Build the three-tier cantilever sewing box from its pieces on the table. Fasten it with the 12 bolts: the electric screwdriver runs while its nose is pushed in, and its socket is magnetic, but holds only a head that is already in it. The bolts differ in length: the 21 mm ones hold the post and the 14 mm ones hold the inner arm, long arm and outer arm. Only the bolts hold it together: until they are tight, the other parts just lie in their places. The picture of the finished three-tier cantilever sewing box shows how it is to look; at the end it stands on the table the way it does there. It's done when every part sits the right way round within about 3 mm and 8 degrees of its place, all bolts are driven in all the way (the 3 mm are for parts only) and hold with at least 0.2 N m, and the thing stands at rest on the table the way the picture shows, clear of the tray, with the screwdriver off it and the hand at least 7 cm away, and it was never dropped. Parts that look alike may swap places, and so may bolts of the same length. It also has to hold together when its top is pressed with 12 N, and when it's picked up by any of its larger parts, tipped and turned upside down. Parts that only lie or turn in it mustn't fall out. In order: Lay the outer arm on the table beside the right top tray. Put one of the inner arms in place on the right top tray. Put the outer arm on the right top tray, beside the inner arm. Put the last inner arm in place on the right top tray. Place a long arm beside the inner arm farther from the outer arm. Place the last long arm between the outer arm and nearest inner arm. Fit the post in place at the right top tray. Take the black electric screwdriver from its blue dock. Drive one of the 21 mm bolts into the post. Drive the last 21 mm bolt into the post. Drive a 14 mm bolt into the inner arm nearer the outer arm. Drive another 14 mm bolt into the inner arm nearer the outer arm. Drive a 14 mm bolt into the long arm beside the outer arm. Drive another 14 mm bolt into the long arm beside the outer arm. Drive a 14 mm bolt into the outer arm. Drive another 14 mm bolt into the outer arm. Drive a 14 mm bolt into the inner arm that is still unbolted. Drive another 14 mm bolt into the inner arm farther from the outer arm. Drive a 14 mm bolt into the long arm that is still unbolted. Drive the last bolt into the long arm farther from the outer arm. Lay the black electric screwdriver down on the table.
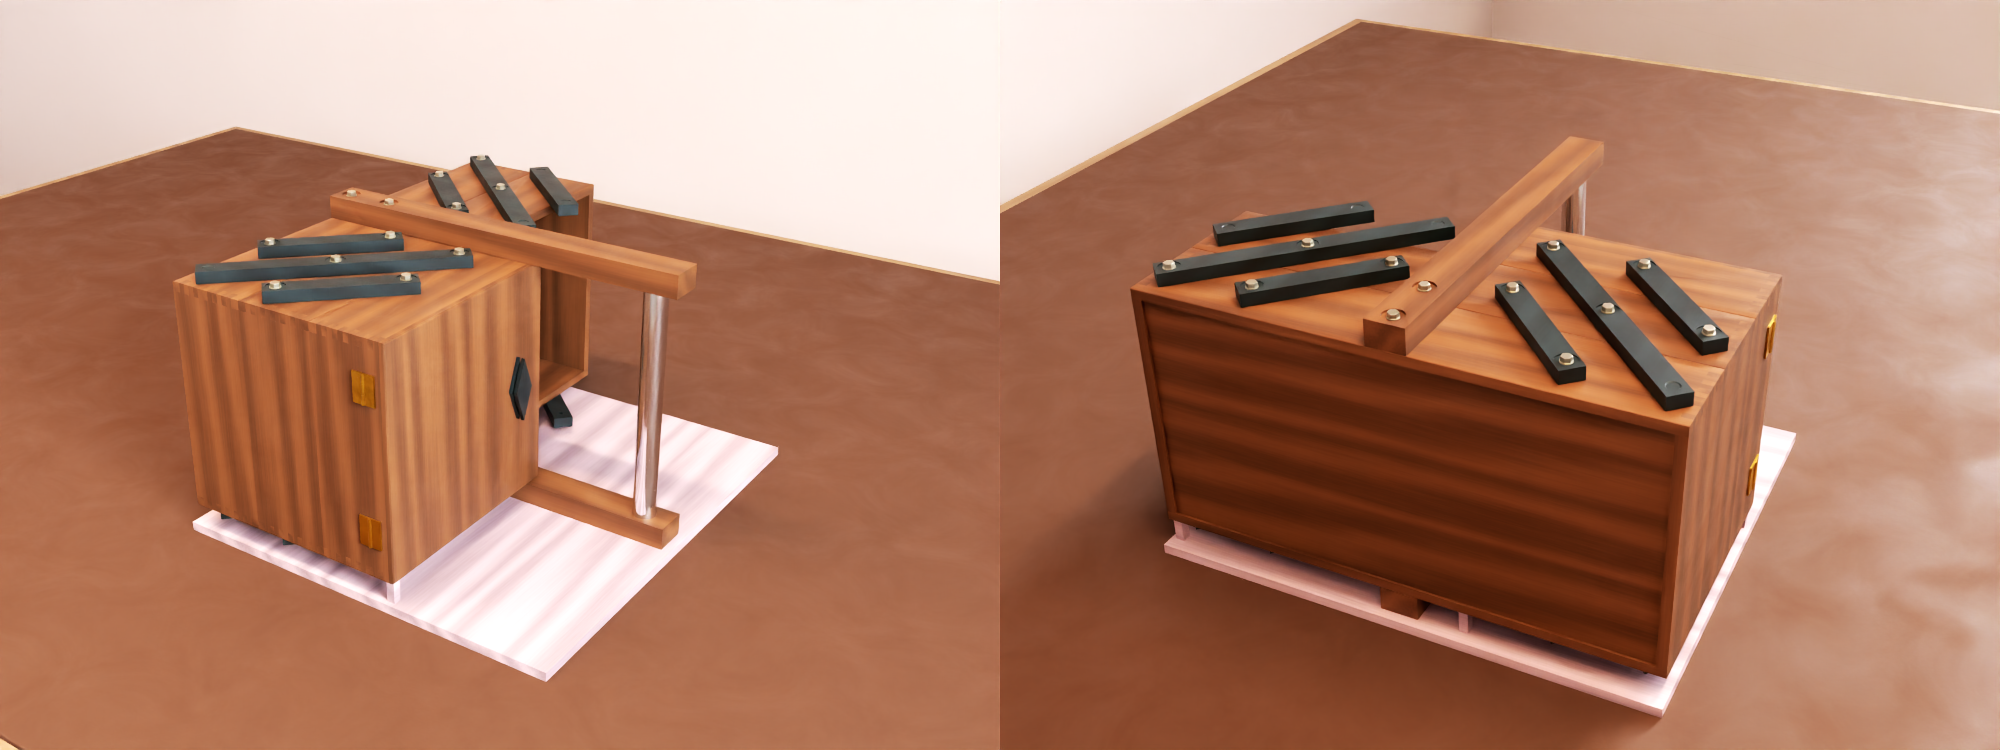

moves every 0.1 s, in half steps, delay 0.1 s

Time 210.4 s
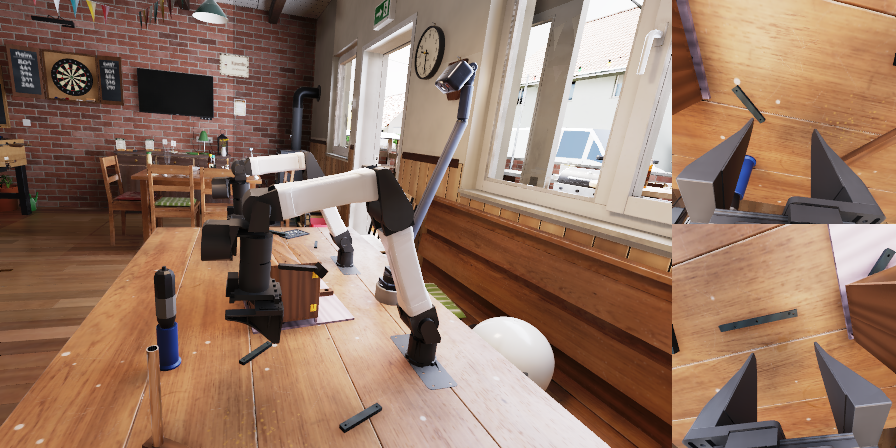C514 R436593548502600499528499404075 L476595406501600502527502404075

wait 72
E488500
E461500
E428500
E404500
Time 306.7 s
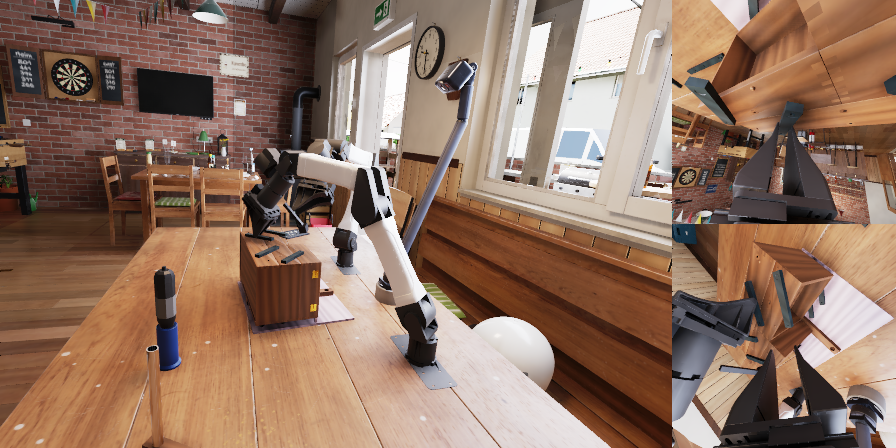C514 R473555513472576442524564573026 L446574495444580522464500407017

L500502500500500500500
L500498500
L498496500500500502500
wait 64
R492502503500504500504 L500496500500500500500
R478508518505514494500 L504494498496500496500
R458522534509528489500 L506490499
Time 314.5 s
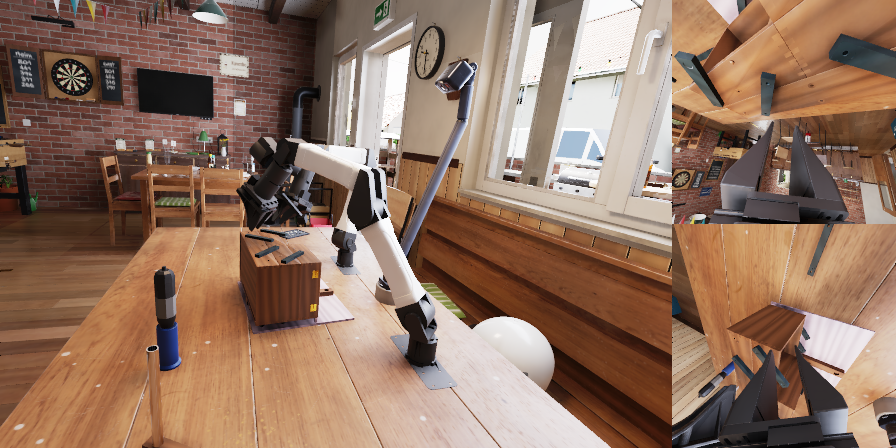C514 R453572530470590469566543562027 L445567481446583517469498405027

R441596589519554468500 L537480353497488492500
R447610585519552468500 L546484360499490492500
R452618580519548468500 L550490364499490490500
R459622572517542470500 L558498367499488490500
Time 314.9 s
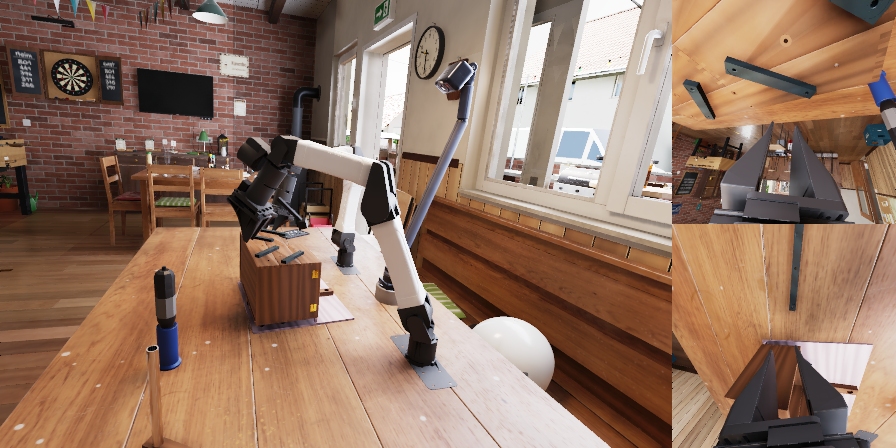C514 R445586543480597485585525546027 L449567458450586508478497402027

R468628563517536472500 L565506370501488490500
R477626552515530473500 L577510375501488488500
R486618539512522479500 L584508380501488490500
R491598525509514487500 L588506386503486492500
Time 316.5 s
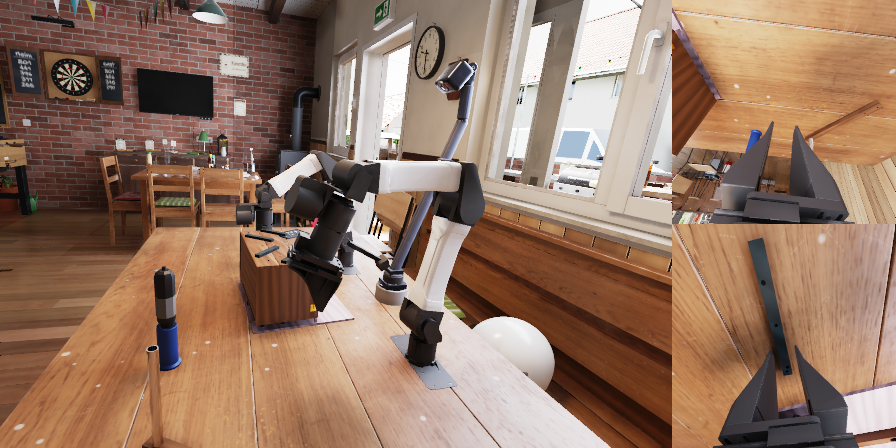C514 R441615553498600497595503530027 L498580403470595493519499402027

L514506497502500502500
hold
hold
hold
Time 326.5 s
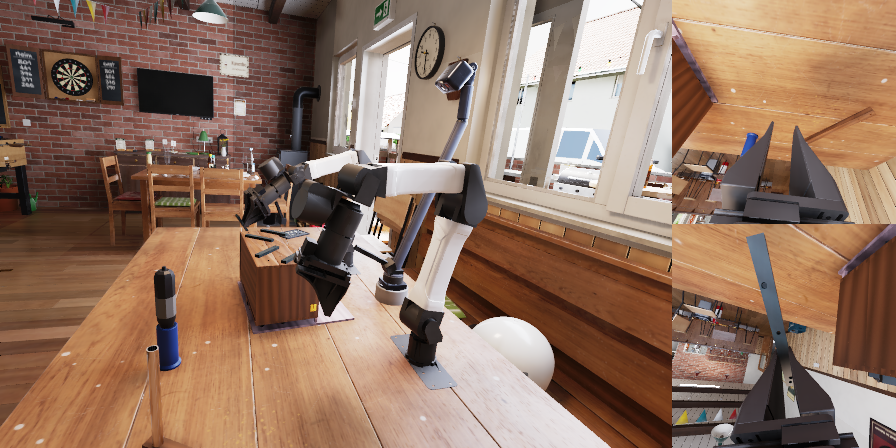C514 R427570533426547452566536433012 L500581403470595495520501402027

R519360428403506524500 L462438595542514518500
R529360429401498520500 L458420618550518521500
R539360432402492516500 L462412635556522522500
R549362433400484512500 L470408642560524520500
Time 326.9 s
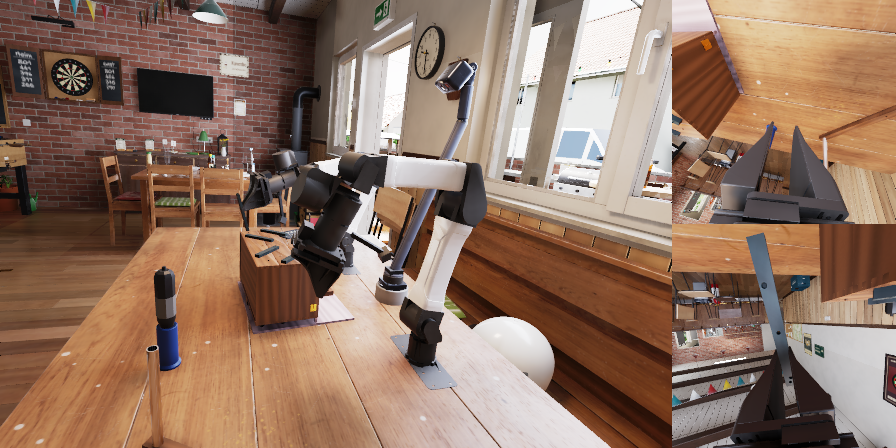C514 R429553525421519442560513421012 L495572414461591512511517402027

R559364434401478508500 L478404644561526516500
R573370433403470502500 L484402641561528514500
R585378434404462498500 L488398640561530512500
R597386437408456493500 L492396636561530512500
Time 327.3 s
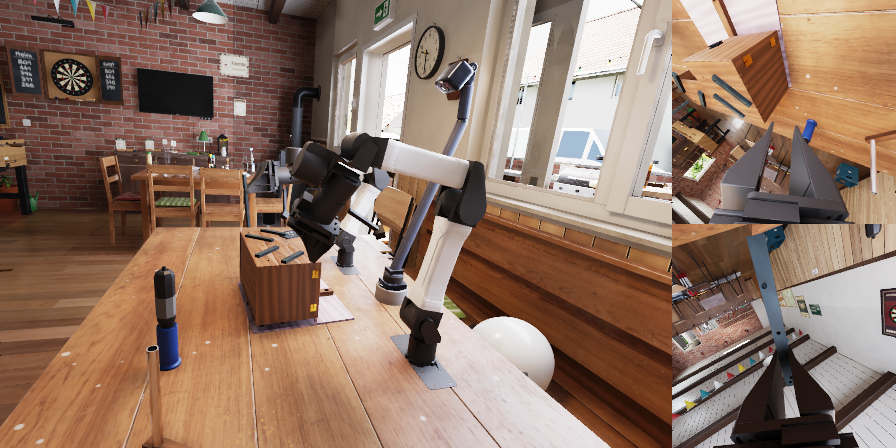C514 R436538517425492434566484427012 L491560431456582537495539408027

R604396440411450489500 L497394634561532510500
R612408443415444485500 L501392631561534508500
R618420449419438482500 L503390629562536506500
R617434453424434476500 L506388625562538506500
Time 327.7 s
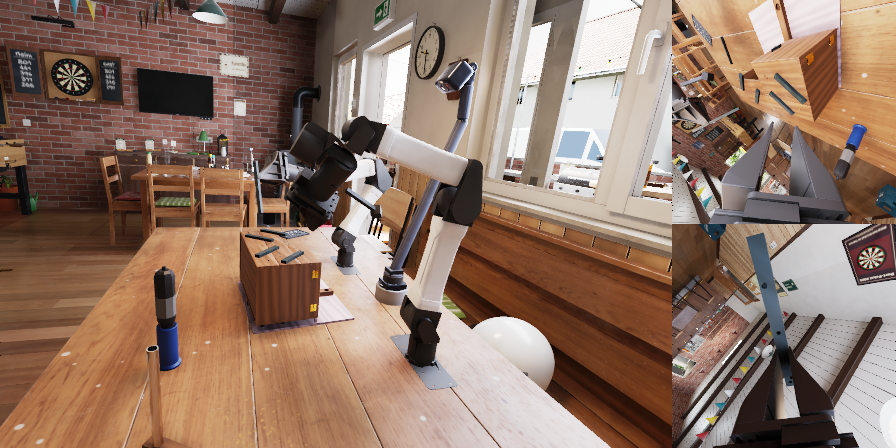C514 R449527510438470427577457452012 L489546447458567561478558421027

R617444457429430471500 L508386623559540510500
R620448462435426469500 L512382622557542510500
R624452468441424470500 L516380618555544512500
R619458476449426471500 L517384612551542513500
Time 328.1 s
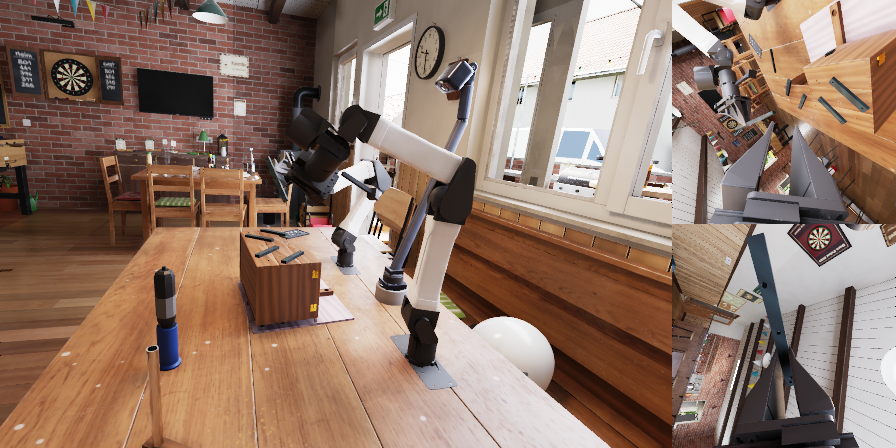C514 R463522504455455422578439490012 L491533463469549581463572442027

R608466483456432474500 L517396608543540512500
R593472491464442478500 L515424592531530509500
R577476498471454485500 L509456571517516508500
R560484502479464490500 L503482551
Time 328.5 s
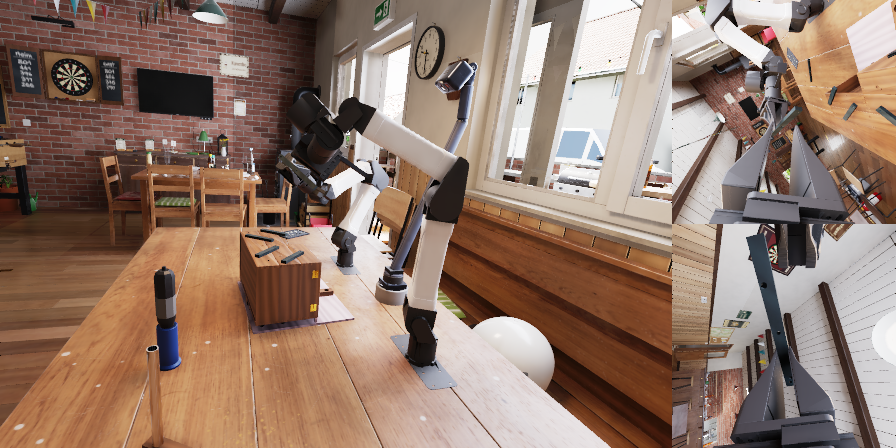C514 R475518501471446421570432521012 L494522476481535592451578460027

R546490503484474494500 L496496538
R534496501490480495500 L497504528
R524500498494486497500 L498504522500498504500
L500500516
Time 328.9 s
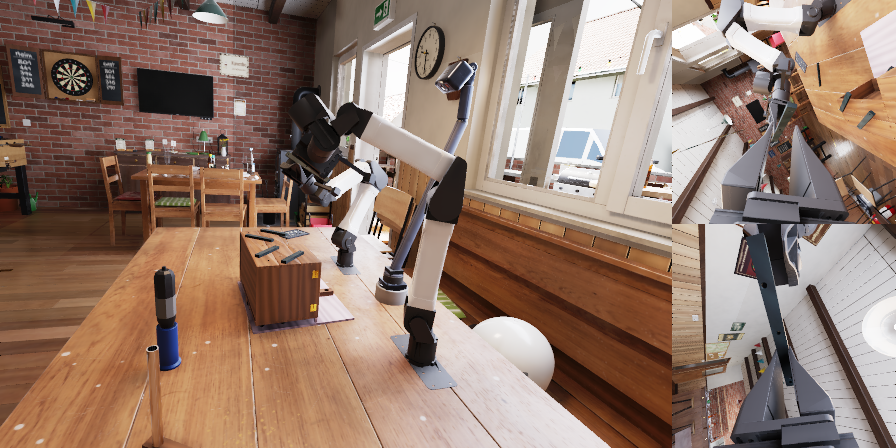C514 R479515502477441422567432531012 L493523481483533593451579463027

hold
hold
hold
hold
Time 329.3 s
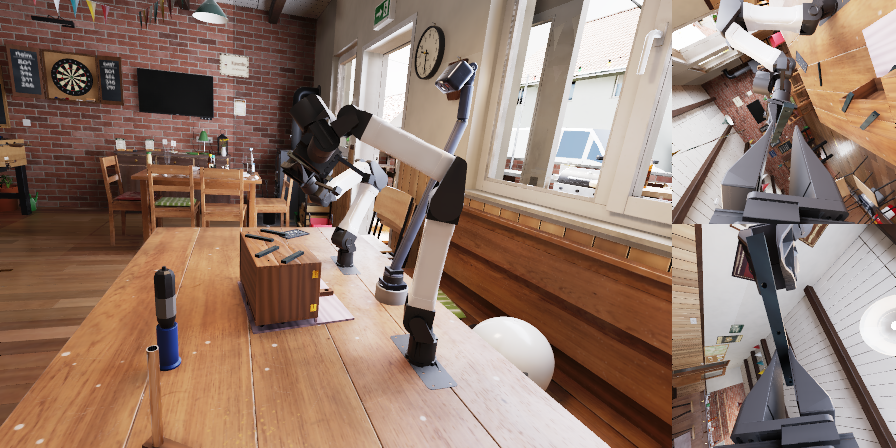C514 R480515502477441423566432532012 L493523482483533593450578463027

L502498502500498504500
hold
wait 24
L493500511498498504500
L480502522493498507500
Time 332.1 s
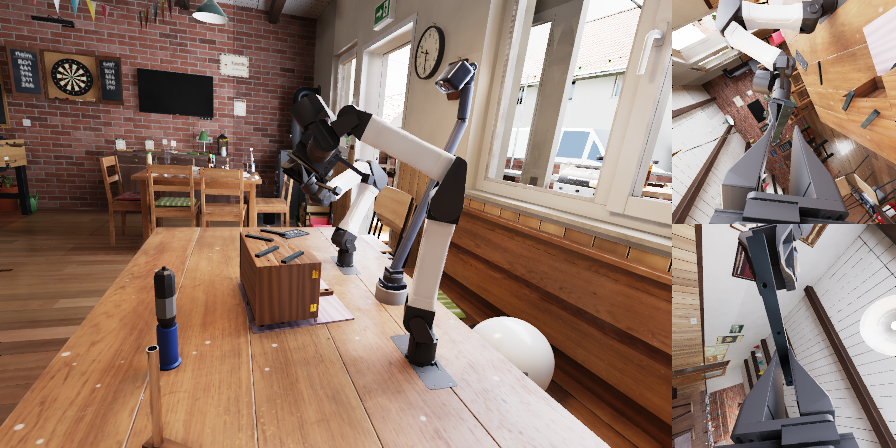C514 R480515502477441423566432532012 L493523482482533593449578463027

L477506534491498507500
L474508540491500507500
L474510538491498507500
L477508530493498507500
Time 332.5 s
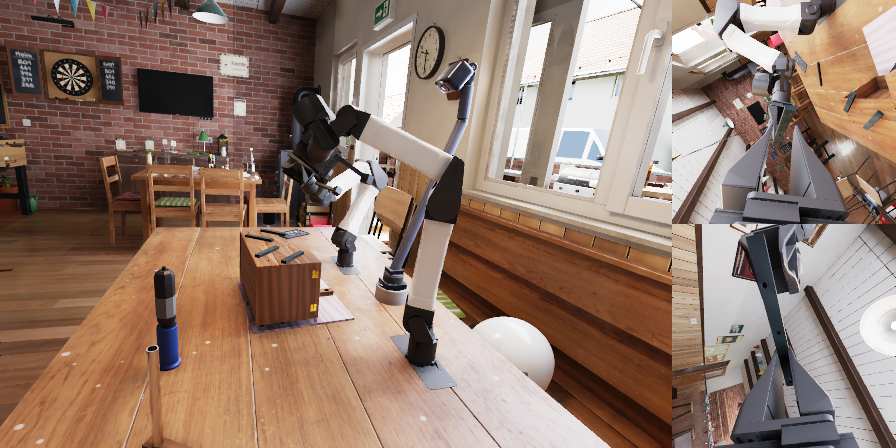C514 R480515502477441423566432532012 L492524486484535592447576462027

L482502520
L485498513497498506500
L485494509
hold
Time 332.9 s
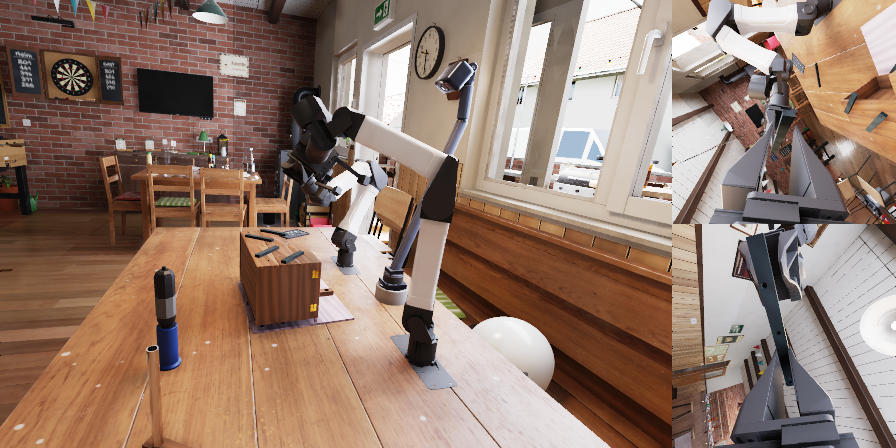C514 R480515502477441423566432532012 L492525489484537591446574460027

L487496507
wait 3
L494498503500498502500
L504502500498500496500
L512504497499500492500
L514504497
hold
hold
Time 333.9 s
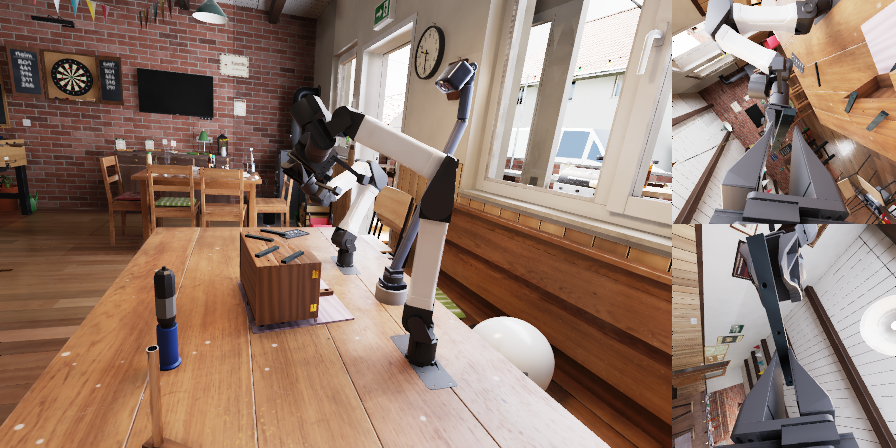C514 R480515502477441423566432532012 L492525489484537591447575460027

L512502499499500494500
hold
hold
L510502499
L510502499498500496473
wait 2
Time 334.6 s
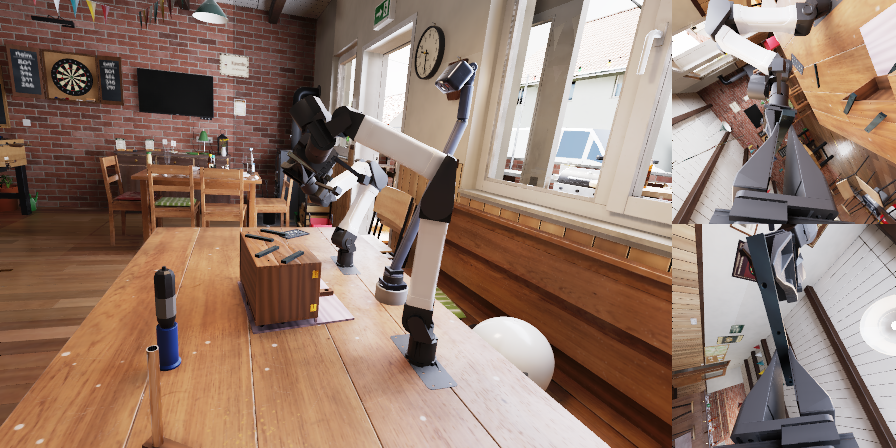C514 R480515502478441423566432533012 L492525489484538591447575460013

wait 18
R506510497500496498515
R506510497500496498514
hold
hold
hold
hold
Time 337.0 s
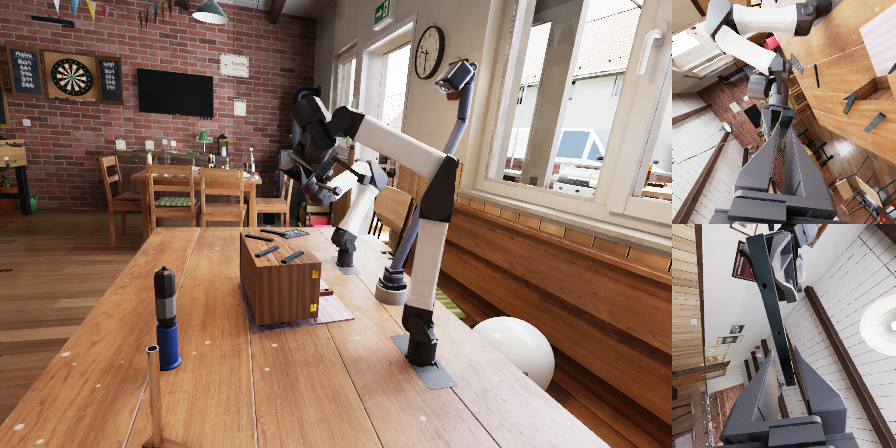C514 R480515502478441423566432533026 L492525489484538591447575460012

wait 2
R508512505
R514518518502494500500
R521528532
R526536545502496500500
R513544552502502496500
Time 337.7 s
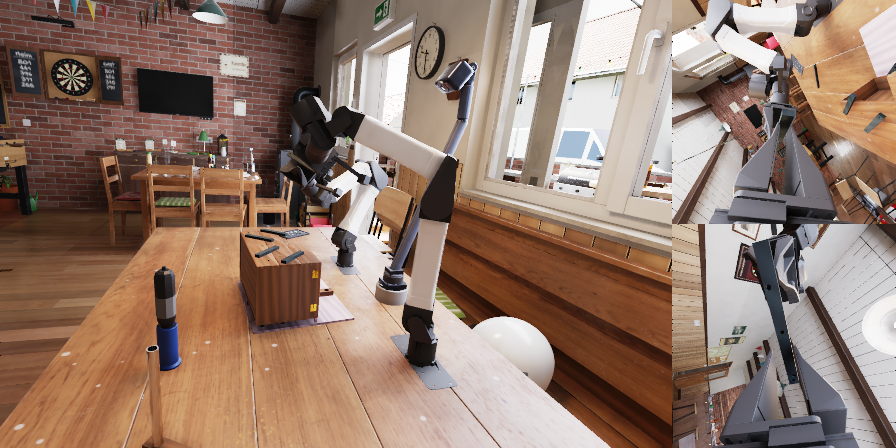C514 R480518504477442422565431532026 L492525489484538591447575460012

R483558551507514489500
R445572549510526479505
R405582547515542471500
R379590546518550464497 L498506502494498497500
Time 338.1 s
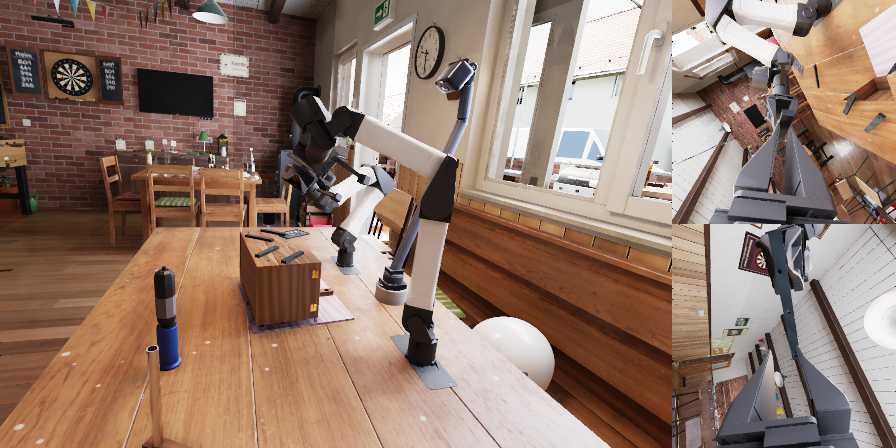C514 R476525512467445423565428523031 L492525489484538591447575460012

R363598547520556458500 L473520505484490502500
R360596552520558456500 L444536515471482509500
R361588559520560458507 L411550523460474516500
R365588565520558458500 L393570527448470517500
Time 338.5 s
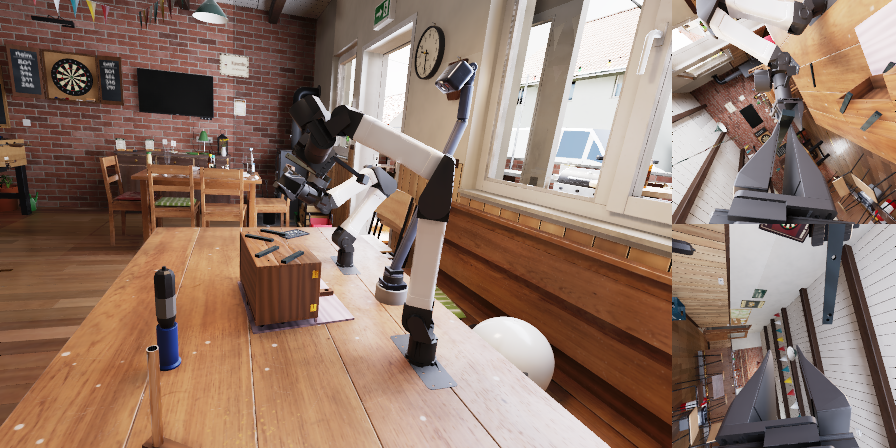C514 R460534519442457431557418504028 L488527491480543588447571453012

R372592570522558458500 L389590525438466514500
R380592578524558456500 L391602521432464513500
R387590585524558456500 L396604518430464515500
R396586594526556456500 L391594521436464522500
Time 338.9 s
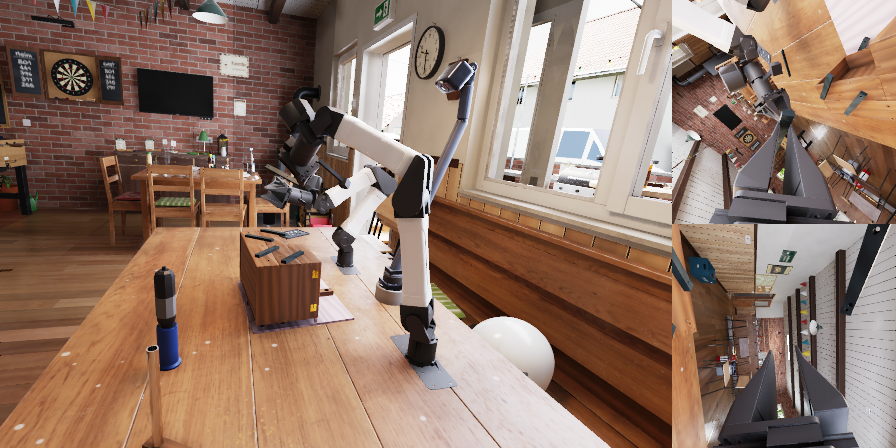C514 R444546528420476445538409484028 L474537497467561572450554432012

R403588601526556456500 L376574532444464535500
R413594606529556453500 L380568532446466539500
R423598609529554451500 L403582522441468530500
R434602614531552449500 L440596502434472518500
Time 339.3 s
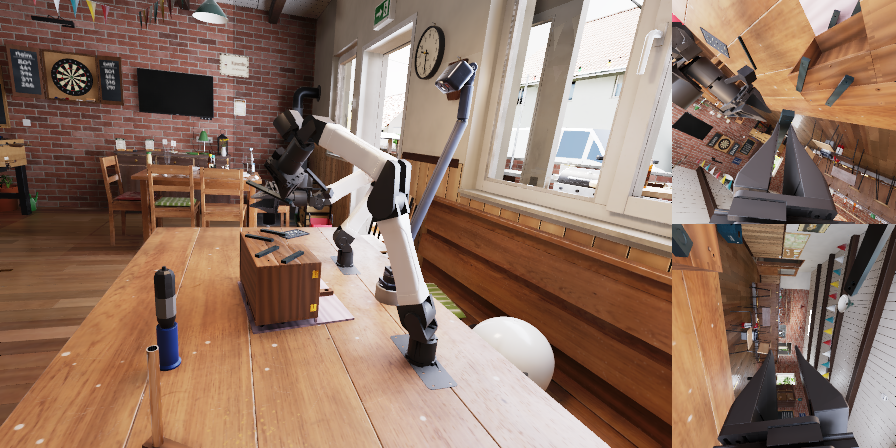C514 R432557541407497464516407468028 L461548503451570551455530416012

R444604619531552447500 L486604475430478499500
R455606624532550445500 L527598446431484485500
R468606623534548443500 L556576427440490478500
R479604627534546441500 L557552431454494479500
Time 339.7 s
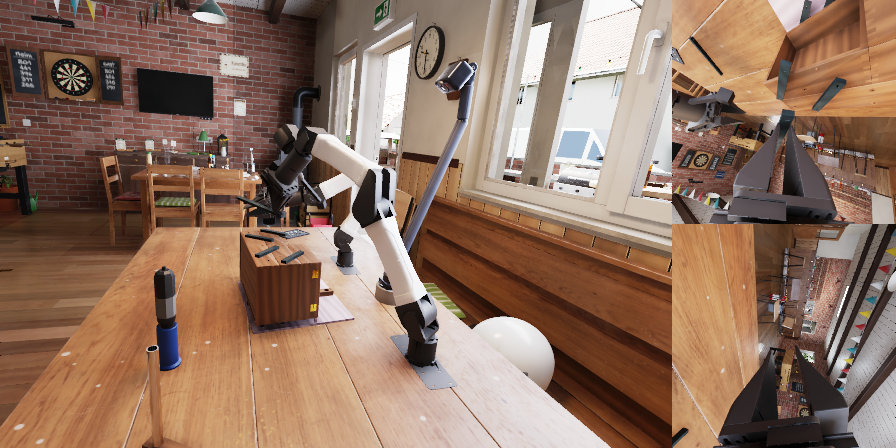C514 R425569556403520487487411457028 L459559503447580528462508408012

R493602630534544439500 L537536453471496487500
R505602633534542437500 L519528476484498494500
R515600634535540433500 L507512489
R525600631533538431500 L502500498499502506500
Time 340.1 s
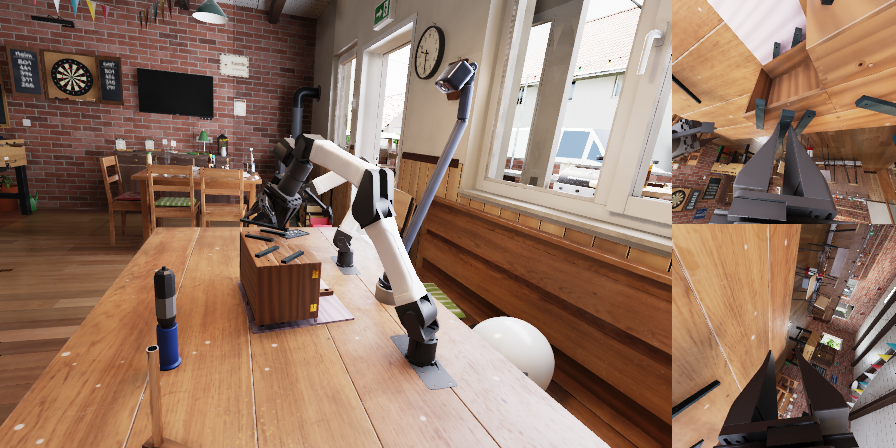C514 R423581573411544510457424452028 L464568497455588516464499407012

R536594626533534429500 L501488506507504509500
R546588623531532429500 L501480510509504509500
R558584622529530427500 L501484506
R564578623528528424500 L502486504
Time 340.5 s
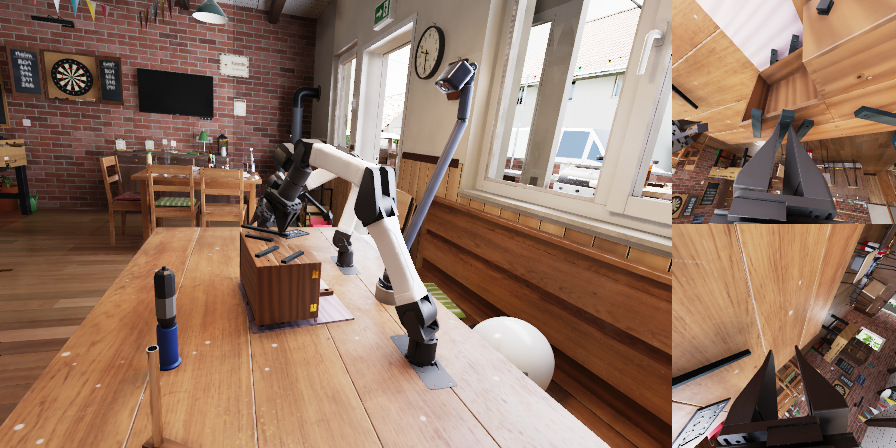C514 R425593589430565529431446453028 L464570497455588516464499407012

R568572619526526424500
R569564611523522426500
R569554597519518432500
R564542581514514441500
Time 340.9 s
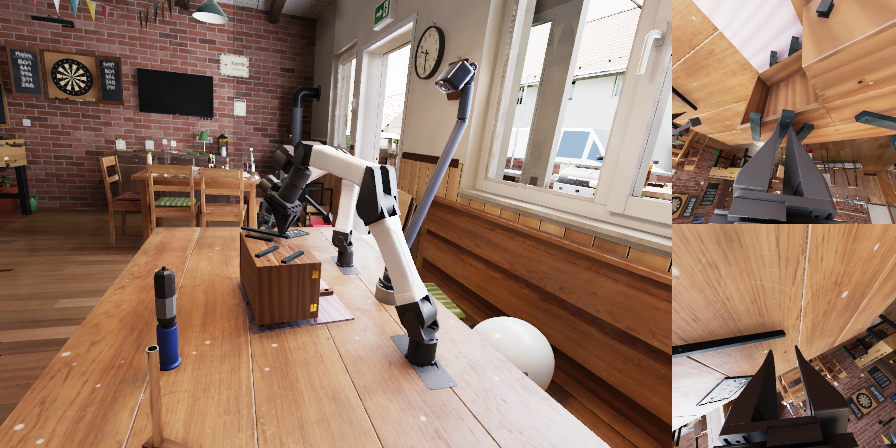C514 R432602605456579543413474459028 L464571497455588516464499407012

R554530564511510451500 L502474504
R543520549508508463500
R532514537505506470500
R523510528504504478500
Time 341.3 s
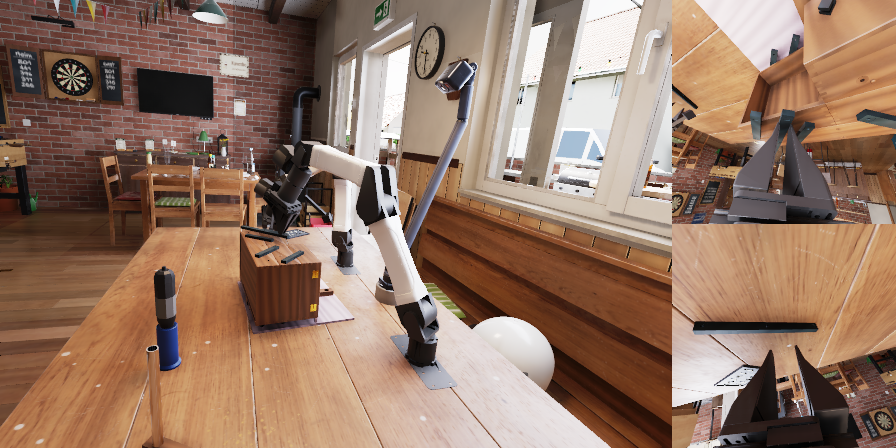C514 R437606612473584547408491462028 L464571497455588517464499407012

hold
hold
R509500513
hold
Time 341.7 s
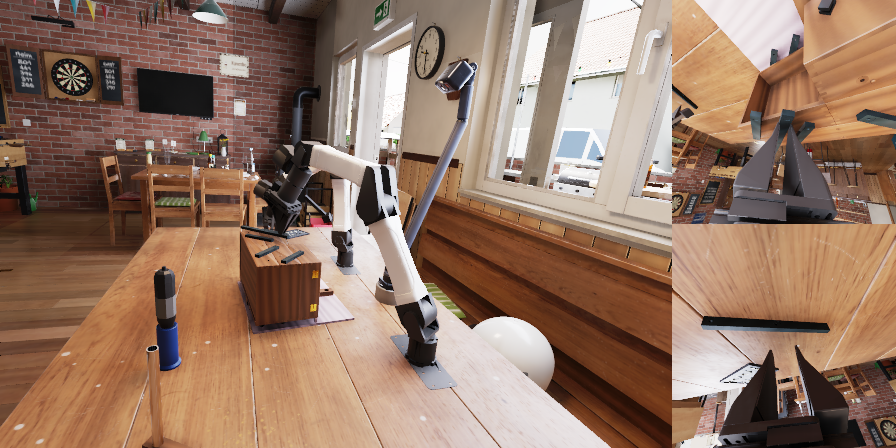C514 R439607613477585548407495463028 L464571497455588517464499407012

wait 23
L504476502
L510480499504502504500
L519482496502502502500
L523482494500502502500
L523480494
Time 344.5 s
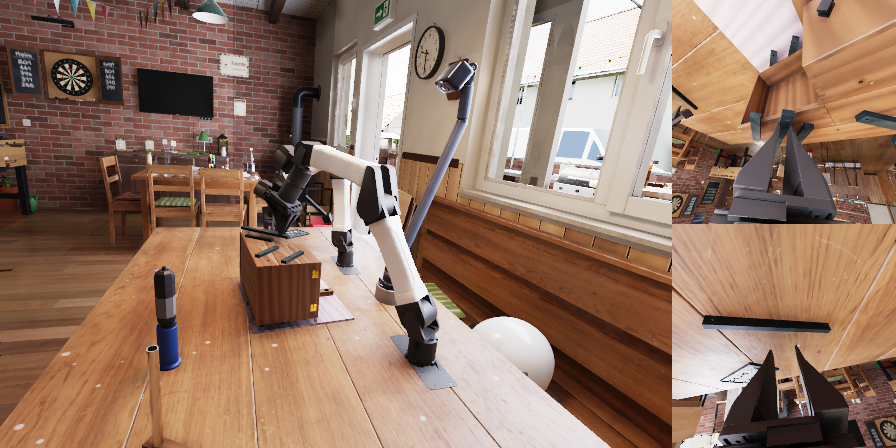C514 R439607613477585548407496463028 L464571497456588516464499407012

hold
hold
L512478497
hold
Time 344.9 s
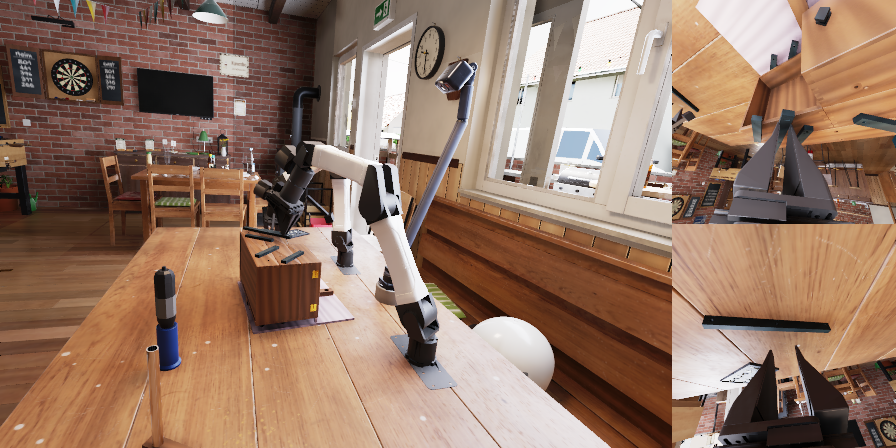C514 R439607613477585548407496463028 L466571497456588516463499407012

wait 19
L508480497
L506476499506498505500
L504484500504496504500
L500502504502496500500
L497516506498496498500
L497520506498498496500
L498524504496498496500
L502532502495498491500
L502536500
hold
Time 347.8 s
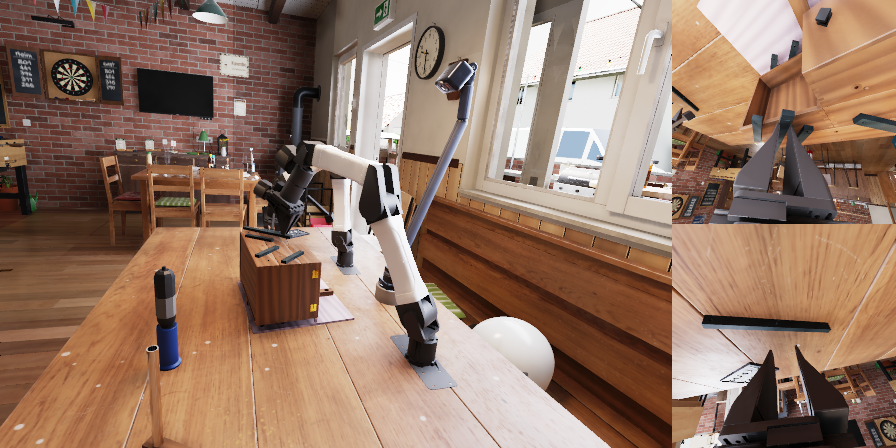C514 R439607614477585548407496463028 L466571497456588516464499407012

L502528500495498491514
L502516500498498496500
L500506502500498498500
L498500502500498500500
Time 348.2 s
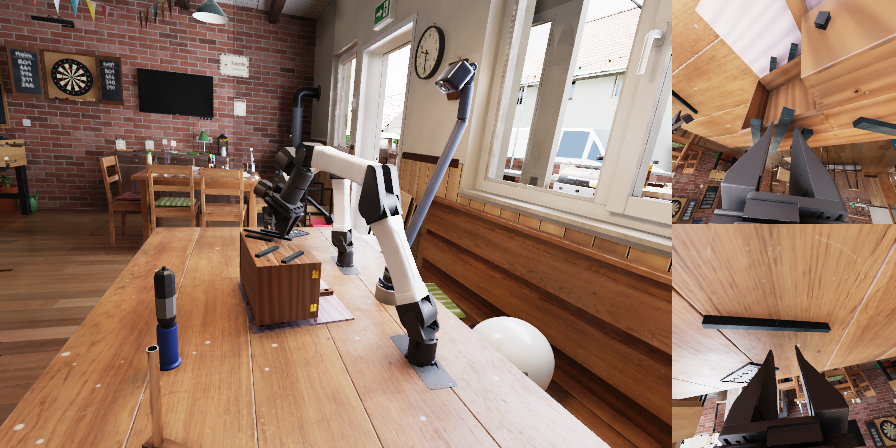C514 R439607614477585548407496463028 L466572497457589515464498407026

L498500504
hold
hold
hold
L498500502
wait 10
L498500502500498500505
L498496500
L498494500500500502497
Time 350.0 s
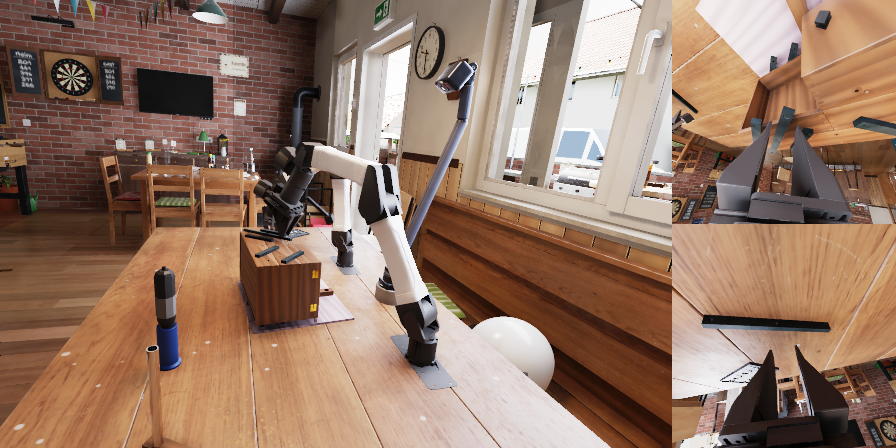C514 R439607614477585548407496463028 L466572497457589515464498407031

L498506500498500500500
L498522502496500496500
L498532502495500493500
L498540502493500491500
L500542502
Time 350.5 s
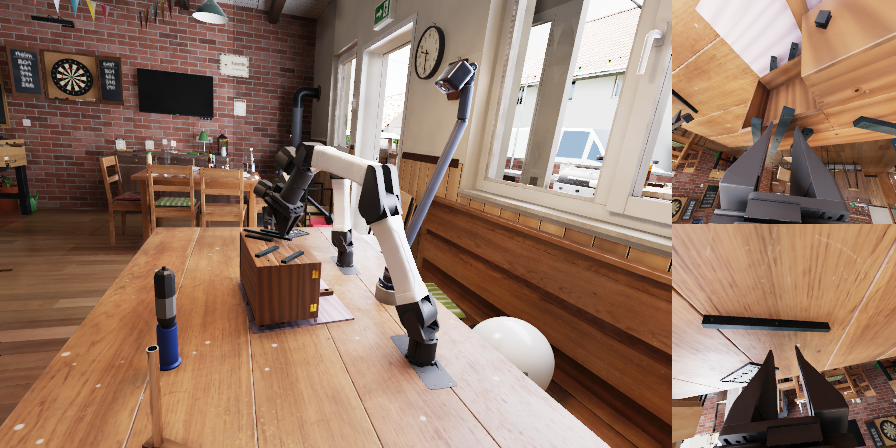C514 R439607614477585548407496463028 L466572497457589515464498407028

L500540502493500491494
L500532502
L498524502494500495494
L498520502496500496500
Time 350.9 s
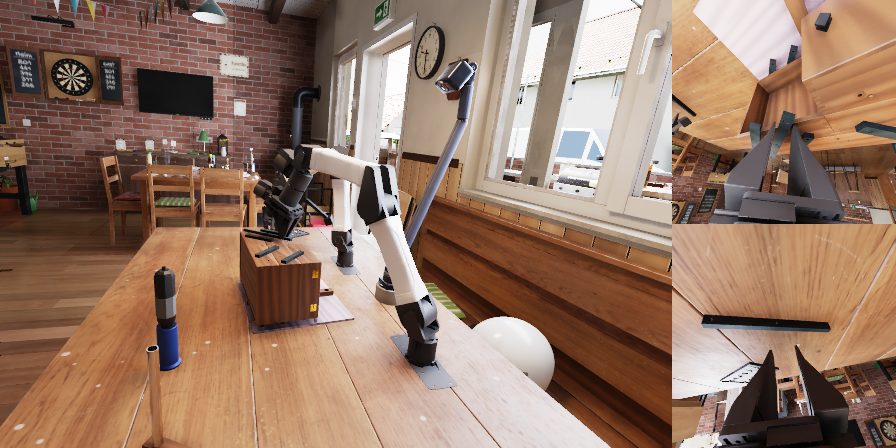C514 R439607614477585548407496463028 L466574497458590514464498407016

L498518502496500496497
L496516502496500498500
L496514502498500498493
L496514502498500498493
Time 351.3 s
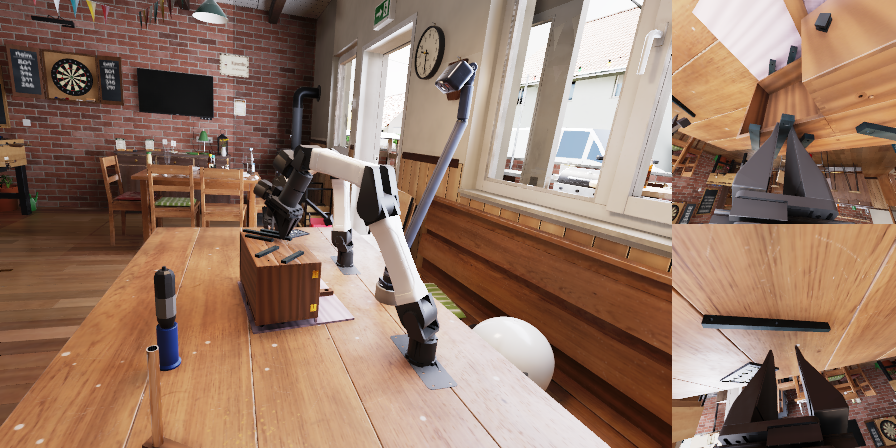C514 R439607614477585548407496463028 L466574497458590514464498407013

L496514502498500498494
hold
L498514504
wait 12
L498502500500500500500
L502478496504500504500
L505464494505500509500
L505460494
L503458492505500511500
L501458490503502510500
L499460488501502512500
hold
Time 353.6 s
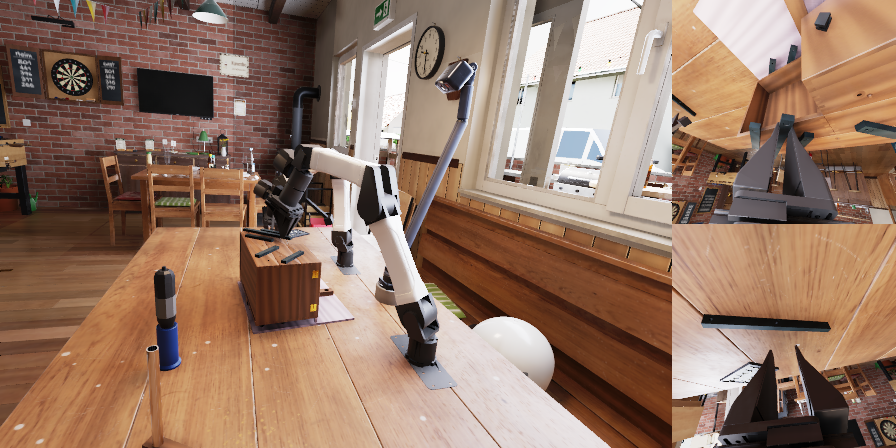C514 R439607614477585548407495463028 L466573497457589515464498407013

hold
hold
hold
hold
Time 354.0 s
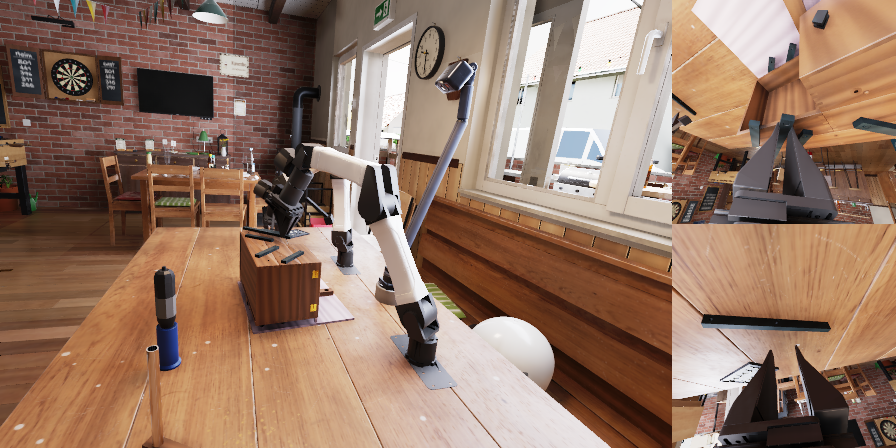C514 R439607614477585548407495463028 L465573496457589514464497407013

L501468492
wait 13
L502470496503500506500
L500482498504500504500
L498502502500500500500
L496518504498500498500
L496522504496500496500
L496526502
L500534500495500491500
L502538500493500491500
L502540500
L502532498495500491515
L500518498496500496513
L500504498498500498500
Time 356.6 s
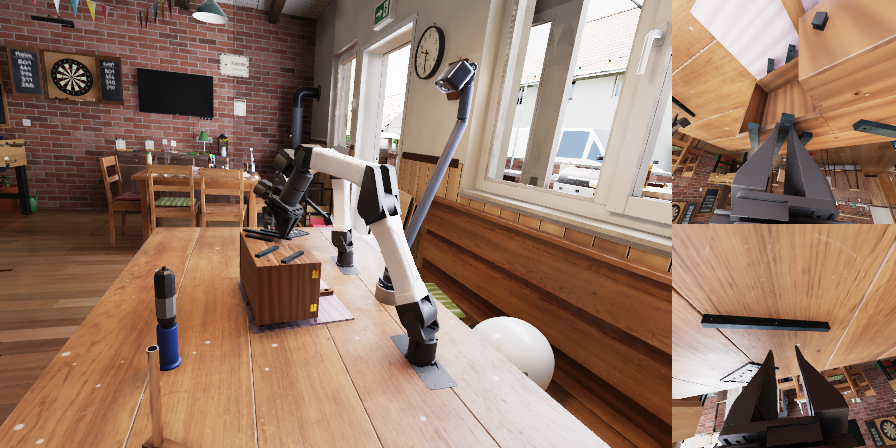C514 R439607614477585548407495463028 L465574496458590513463496407027

L498500500500500500500
hold
L498500500
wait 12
L498498500500500500505
L498494500500500502500
L498496498
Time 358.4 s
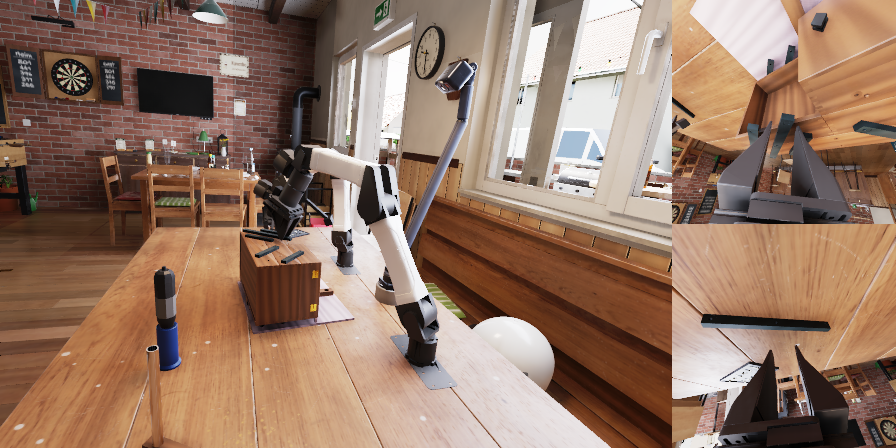C514 R439607614477585548407495463028 L465574496458590513464497407031

L498506500498500500497
L498514500496500498500
L500520500494500495500
L500524498495500493500
hold
L500524498495500493494
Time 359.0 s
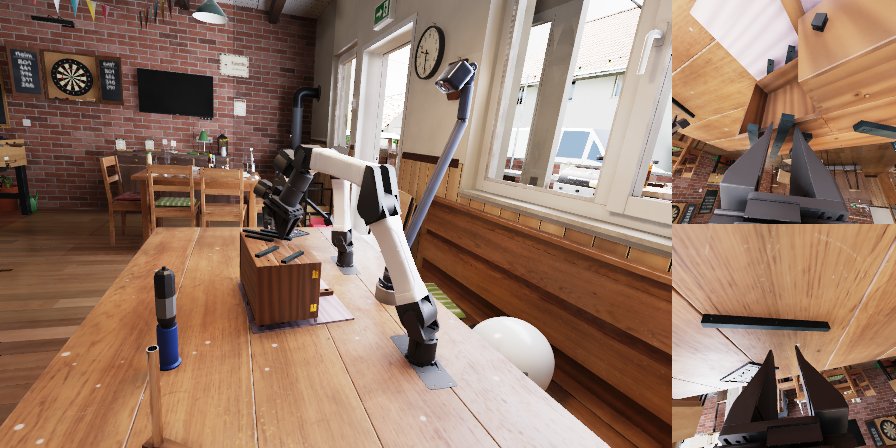C514 R439607614477585548407495463028 L465574496458590513463496407028

L500520500496500496500
L498518500496500496494
L498516500
L496514502496500498497
